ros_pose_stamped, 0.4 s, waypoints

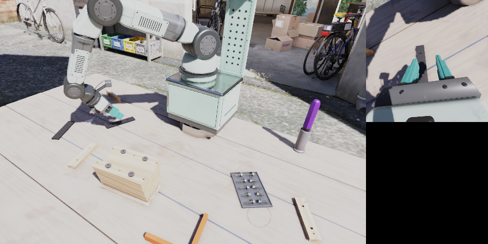R 219 -306 69, -63 24 -74, 35 94 0, 44. Camera 817 419 596, -72 -45 -53, -55 84 2
pose: {position: {x: 0.2188, y: -0.3056, z: 0.0694}, orientation: {x: -0.167, y: -0.918, z: -0.065, w: 0.353}}
gripper: {position: 0.0444}

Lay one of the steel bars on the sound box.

pose: {position: {x: 0.1966, y: -0.3233, z: 0.0279}, orientation: {x: -0.175, y: -0.907, z: -0.072, w: 0.376}}
